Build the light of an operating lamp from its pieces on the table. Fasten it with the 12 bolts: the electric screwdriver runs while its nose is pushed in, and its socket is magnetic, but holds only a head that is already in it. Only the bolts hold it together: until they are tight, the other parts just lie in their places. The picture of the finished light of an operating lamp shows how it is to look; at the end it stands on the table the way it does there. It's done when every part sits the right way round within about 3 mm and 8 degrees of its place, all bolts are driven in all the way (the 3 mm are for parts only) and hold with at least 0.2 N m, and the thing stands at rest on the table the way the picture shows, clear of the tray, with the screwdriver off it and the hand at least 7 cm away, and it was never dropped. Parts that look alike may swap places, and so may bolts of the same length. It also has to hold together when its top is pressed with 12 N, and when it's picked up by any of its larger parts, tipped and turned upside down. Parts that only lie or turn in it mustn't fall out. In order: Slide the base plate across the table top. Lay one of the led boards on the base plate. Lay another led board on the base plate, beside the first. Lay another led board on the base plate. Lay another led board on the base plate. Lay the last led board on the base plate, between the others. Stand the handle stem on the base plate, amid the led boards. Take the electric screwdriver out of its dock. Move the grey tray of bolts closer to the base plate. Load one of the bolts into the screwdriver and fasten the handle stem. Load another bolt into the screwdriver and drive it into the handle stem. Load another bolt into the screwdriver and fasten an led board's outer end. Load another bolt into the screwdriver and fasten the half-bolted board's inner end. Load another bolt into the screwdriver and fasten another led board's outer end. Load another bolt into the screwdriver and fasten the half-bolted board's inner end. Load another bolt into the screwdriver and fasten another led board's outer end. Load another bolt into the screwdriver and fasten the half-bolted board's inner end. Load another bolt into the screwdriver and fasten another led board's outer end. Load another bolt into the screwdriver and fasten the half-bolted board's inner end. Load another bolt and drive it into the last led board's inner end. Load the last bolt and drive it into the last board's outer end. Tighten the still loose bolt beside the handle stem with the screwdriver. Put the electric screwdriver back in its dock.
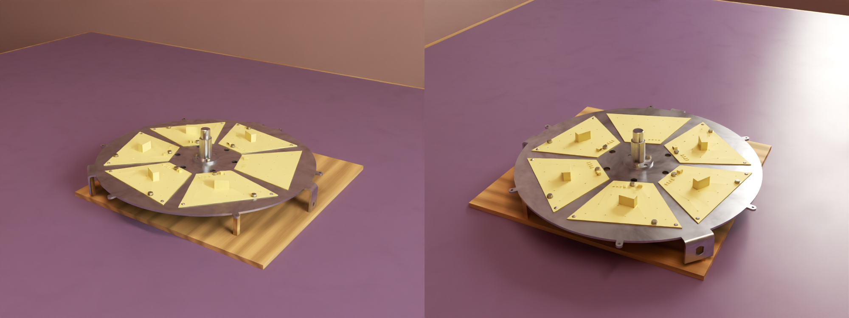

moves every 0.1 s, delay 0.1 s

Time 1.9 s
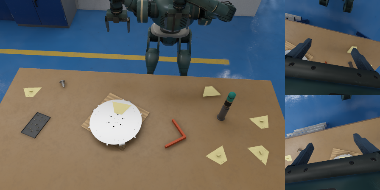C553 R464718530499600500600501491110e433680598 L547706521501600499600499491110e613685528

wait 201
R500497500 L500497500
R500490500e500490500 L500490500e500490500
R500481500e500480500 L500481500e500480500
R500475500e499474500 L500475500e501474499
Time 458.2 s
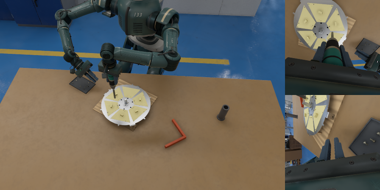C553 R425780486567564462428569490011e368722576 L461737443500600502407499537036e535698448

R487504498530526501500 L525503452499490500500
R487503498528527502500 L524504453500490500500
R487504499527528502500 L520507460500491500500
R487504499526529503500 L516511470499493500500
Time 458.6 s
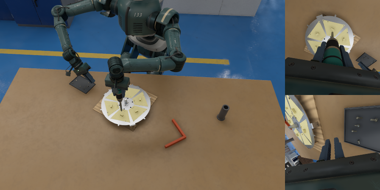C553 R419782485552579469435561545011e368711568 L471739423500600502403499523036e540699448

R487504499524530504500 L510512482499496500500
R486503498522532504500 L504510493
R486503498521533505500 L500506499
R486503499519533506500
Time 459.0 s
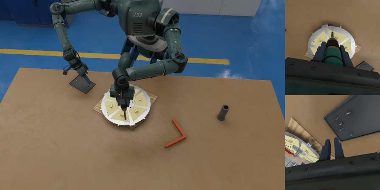C553 R414783485536591478464535586011e371702560 L474744416499600501402499518036e541701448

R487503499517533507500
R486503499516534508500
R487503499515535509500e514481477
R487502499513535510500
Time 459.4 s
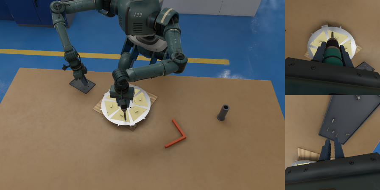C553 R408785484518598489509510599011e375695552 L474745417500600501402499518036e541701448

R488503498510533510500
R489507499508529509500
R492508499505520507500 L500498500
R495507500502510504500
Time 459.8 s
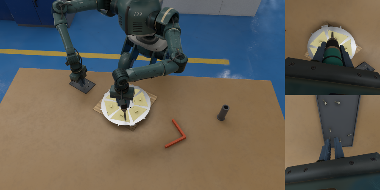C553 R404787483502600498551500586011e381692544 L474745417500600501402499518036e541701448

R498505501501504502500
hold
hold
hold
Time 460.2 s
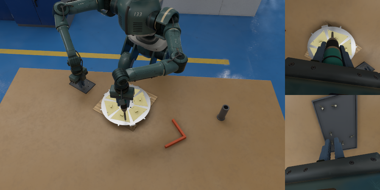C553 R403788483499600500556501583011e381692543 L474745416499600501402499518036e541700448

hold
R500500500
hold
hold
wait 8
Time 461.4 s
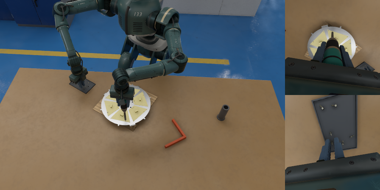C553 R403789483499600500556501583011e381692543 L474745416499600501402499518036e541700448

hold
hold
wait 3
Re497505503
R501500500e492516508
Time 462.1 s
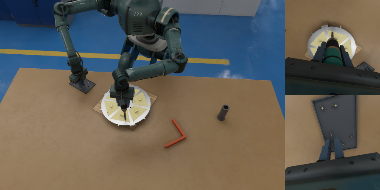C553 R403788483499600500556501583011e381693544 L474745416499600501402499518036e541700448

Re489525511
Re490528512
Re492529512
Re493531511 Le500500500
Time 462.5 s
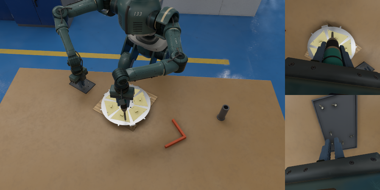C553 R403789483499600500556501583011e377705548 L474745417500600501402499518036e541702448

Re495529511
Re498528509
Re500531509
Re502530508
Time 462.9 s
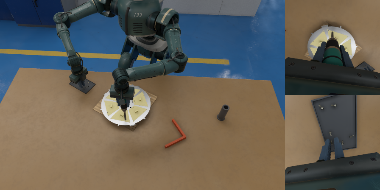C553 R403788483499600500556501583011e376717552 L474745416500600501402499518036e541700448

Re504530507
Re506530506
Re508530506
R500500500e510529505
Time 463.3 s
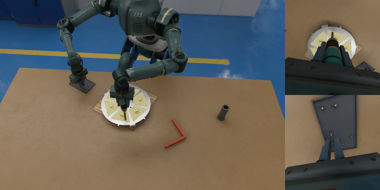C553 R403788483499600500556501583011e378730555 L474745416500600501402499518036e541700448

Re509523503
hold
hold
hold
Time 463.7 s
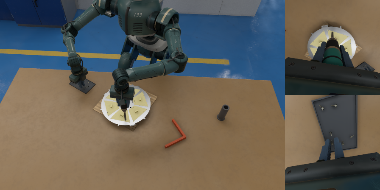C553 R403788483499600500556501583011e381736555 L474745417500600501402499518036e541700448

hold
R500500500
hold
hold
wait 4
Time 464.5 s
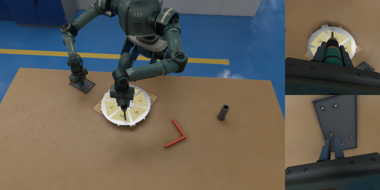C553 R403789483499600500556501583011e381736555 L474745416499600501402499518036e541700448

hold
hold
hold
hold
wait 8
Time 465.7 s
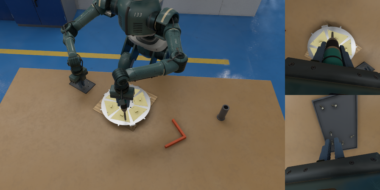C553 R403789483499600500556501583011e381736555 L474745416499600501402499518036e541700448

hold
hold
hold
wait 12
R499500501
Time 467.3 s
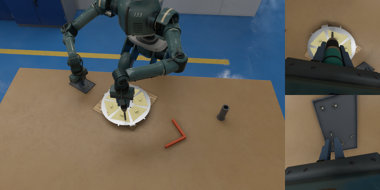C553 R403789483499600500556501583011e381736555 L474745416500600501402499518036e541700448

R498501502
R496502502
R496503503
R496503503
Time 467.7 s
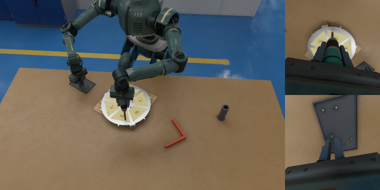C553 R401789484499600500556501583011e380736556 L474745416499600501402499518036e541700448

R496503503
R496503503
R496503503
R496503503
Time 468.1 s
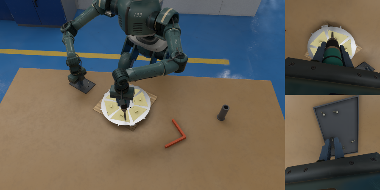C553 R400791485499600500556501583011e380736558 L474745416499600501402499518036e541700448

R497503502
R499504501
R500504500
R500504500
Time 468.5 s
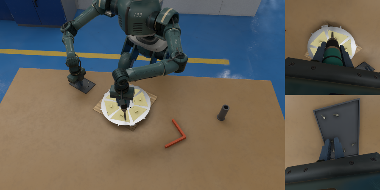C553 R399792486499600500556501583011e379737559 L474745416499600501402499518036e541700448

hold
hold
hold
hold
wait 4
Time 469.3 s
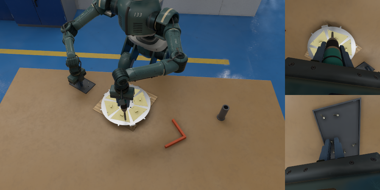C553 R399793486499600500556501583011e380737559 L474745416500600501402499518036e541700448

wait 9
R500500500500500499489
hold
R500501501500500500500
hold
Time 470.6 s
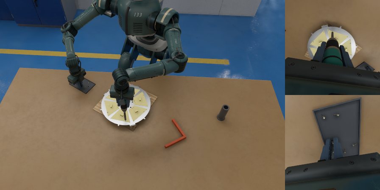C553 R399793486500600500556500583006e379737559 L474745416499600501402499518036e541700448

hold
R500501500
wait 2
R500500500
R500496500
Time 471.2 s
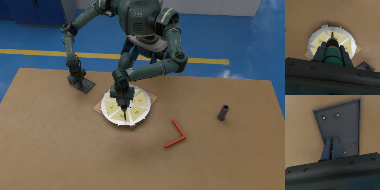C553 R399793486499600500556500583006e380737559 L474745417499600501402499518036e541700448

R499493501
R498495504
R497501505
R498505504
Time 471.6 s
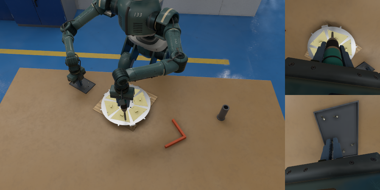C553 R398791487499600500556501583006e379736560 L474745417499600501402499518036e541700448

R499505501500500500514
R500503500500500500505
hold
hold
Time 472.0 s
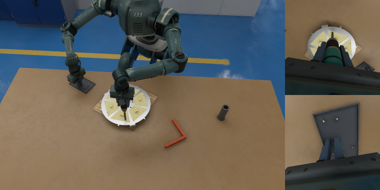C553 R398793487499600500556500583011e379737560 L474745416499600501402499518036e541700448

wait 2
R500499500
R501494500
R504490498500500500503
R509488494
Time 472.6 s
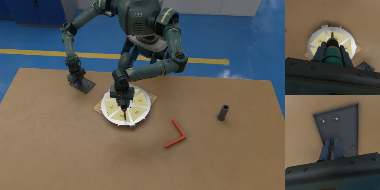C553 R398791487499600500556500583011e379736560 L474745416500600501402499518036e541700448

R512490492
R508494495500500500495
hold
hold
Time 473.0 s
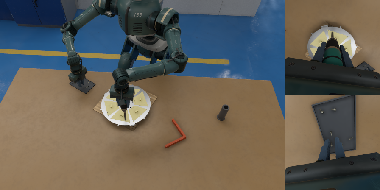C553 R402788485499600500556500583008e380736557 L474745416499600501402499518036e541700448

hold
hold
hold
hold
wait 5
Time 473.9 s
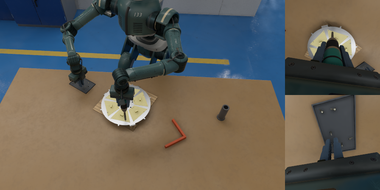C553 R402788485499600500556500583008e380736557 L474745416500600501402499518036e541700448

hold
hold
hold
hold
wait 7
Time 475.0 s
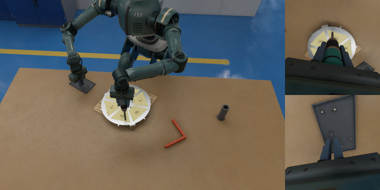C553 R402788485499600500556500583008e380736557 L474745416500600501402499518036e541700448

hold
hold
hold
hold
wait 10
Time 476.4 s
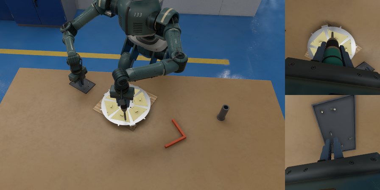C553 R402788485499600500556500583008e380736557 L474745416500600501402499518036e541700448

hold
hold
hold
hold
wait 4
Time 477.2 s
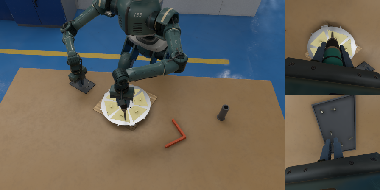C553 R402788485499600500556500583008e380736557 L474745416500600501402499518036e541700448

hold
hold
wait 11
R499501500
R499503501 L500499500
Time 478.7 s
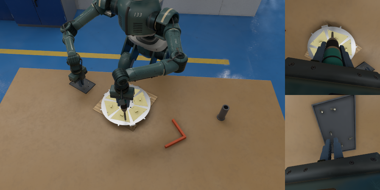C553 R402788485499600500556500583008e380736557 L474745416499600501402499518036e541700448

R498504502500499500500 L500500500
R498505502 L500501501
R497505502500499501500 L500501501
R498505502 L500501501
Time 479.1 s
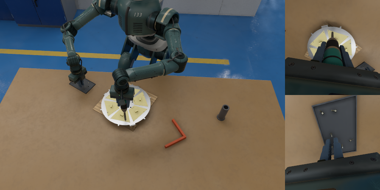C553 R401790486499600500555500583008e380736558 L474745417499600501402499518036e541700448

R499505501 L500502501
R500505501 L500502500
R500505500 L500502500
R499503500 L501502501
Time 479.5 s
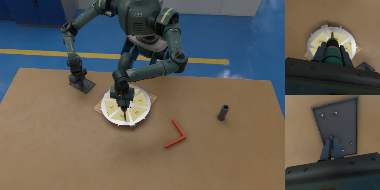C553 R401792486499600500555501584008e380737558 L474746417499600501402499518036e541701448

L501502501
R500500500 L501502500
L500502500
hold
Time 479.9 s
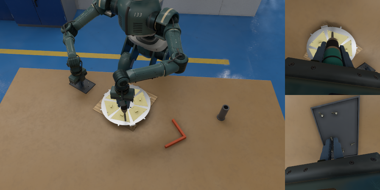C553 R401793486499600500555501584008e380737558 L474747417499600501402499518036e542701448

L500499500
hold
hold
hold
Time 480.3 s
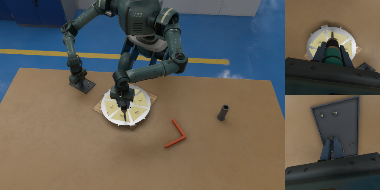C553 R401793486499600500555501584008e380737558 L474747417499600501402499518036e542701448

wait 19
L501500501
R500501500 L500502501
L500503500
R500502500500500500492 L500505500
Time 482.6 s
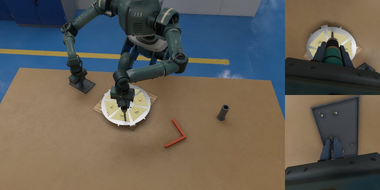C553 R401793486499600500555501584008e380737558 L474748417499600501402499518036e542701448

L500505500
L501505500
R499501500 L501505500
L501505500
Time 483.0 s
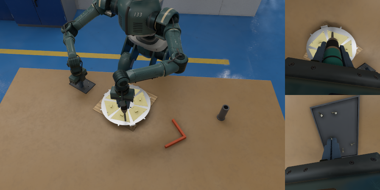C553 R401793486499600500555501584001e380737558 L474748417499600500402499518036e542702448

L500505500
L500506500
L500506500
L500506500
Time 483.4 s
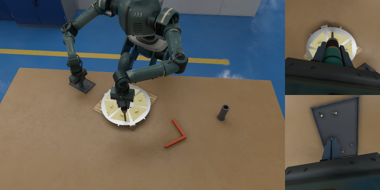C553 R401793486499600500555501584001e380737558 L474749417499600500402499518036e542702448

R499496500 L500506500
R500491500
R501483499499496499500
R503479499498490497500
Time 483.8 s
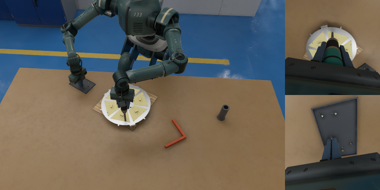C553 R401789486499600499553501585001e379736559 L474749417499600500402499518036e542702448

R506477499495480493500
R510477498492471490500
R511476498489466489500
R512476499487464490500
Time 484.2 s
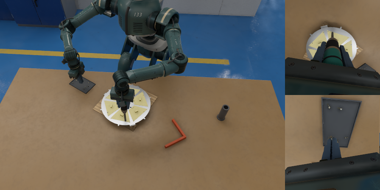C553 R404779486513599491518507598002e376733563 L474749417499600500402499518036e542702448

R511476499486465491500
R510476499484465492500
R510476498482466493500
R511477499480467493500
